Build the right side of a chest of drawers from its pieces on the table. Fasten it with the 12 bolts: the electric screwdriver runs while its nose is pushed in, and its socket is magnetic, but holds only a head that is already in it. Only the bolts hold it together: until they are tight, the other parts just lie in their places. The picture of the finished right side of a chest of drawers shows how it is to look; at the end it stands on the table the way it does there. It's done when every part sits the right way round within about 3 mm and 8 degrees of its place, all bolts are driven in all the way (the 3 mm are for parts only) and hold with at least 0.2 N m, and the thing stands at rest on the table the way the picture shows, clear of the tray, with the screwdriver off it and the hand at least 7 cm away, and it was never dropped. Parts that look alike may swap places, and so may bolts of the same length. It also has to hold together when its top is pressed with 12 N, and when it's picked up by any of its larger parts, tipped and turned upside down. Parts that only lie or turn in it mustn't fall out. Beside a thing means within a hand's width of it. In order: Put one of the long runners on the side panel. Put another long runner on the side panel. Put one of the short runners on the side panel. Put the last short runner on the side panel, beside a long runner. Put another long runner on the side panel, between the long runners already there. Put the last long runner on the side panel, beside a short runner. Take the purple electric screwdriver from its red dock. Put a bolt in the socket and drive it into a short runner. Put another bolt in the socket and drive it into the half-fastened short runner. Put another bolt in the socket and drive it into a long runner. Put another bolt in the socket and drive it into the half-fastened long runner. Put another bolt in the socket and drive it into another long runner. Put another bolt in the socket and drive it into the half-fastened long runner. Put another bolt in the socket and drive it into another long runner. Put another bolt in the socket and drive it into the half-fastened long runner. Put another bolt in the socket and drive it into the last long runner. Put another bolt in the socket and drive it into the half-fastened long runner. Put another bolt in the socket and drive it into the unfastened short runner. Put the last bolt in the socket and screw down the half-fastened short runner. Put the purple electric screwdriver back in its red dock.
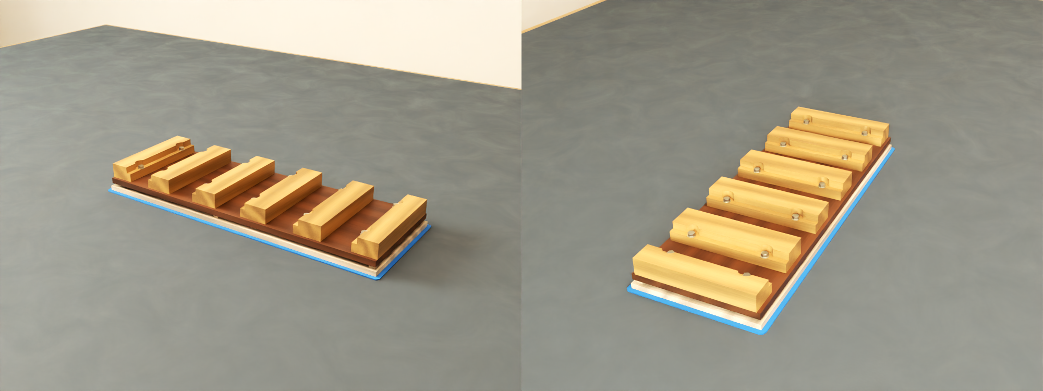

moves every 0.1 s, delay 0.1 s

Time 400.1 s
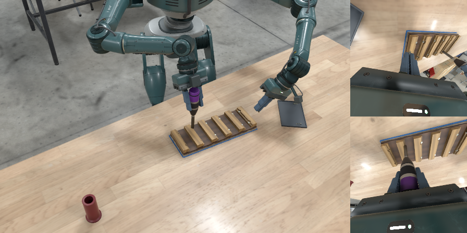C545 R517705470519591464588500547036e435663512 L574724491445583491422445471002e623657565

L466495503472527515500
R500506500 L466494502470525515500e497522504
L466493501469524515500
R500507500 L466493502467522514500
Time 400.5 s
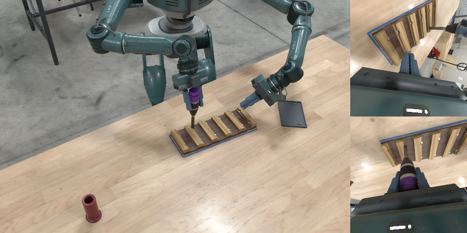C545 R517705470519591464588500547036e435663512 L560722493425564487435429526002e622667568

L466493503466519514500
L467492503464517514500
L467492503463515514500
L468493503463512513500
